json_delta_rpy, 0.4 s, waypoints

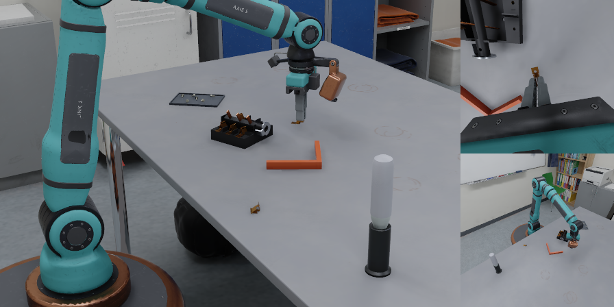R 546 -393 59, -2 0 -100, 99 11 -2, 5. Base. Camera -1161 -1178 764, 79 47 -40, 49 -87 -3

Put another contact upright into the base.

{"arm": {"position": {"x": -7.3, "y": 27.3, "z": 27.1}, "rotation": {"roll": -0.2, "pitch": 3.0, "yaw": -31.0}, "grip": 0.05}}
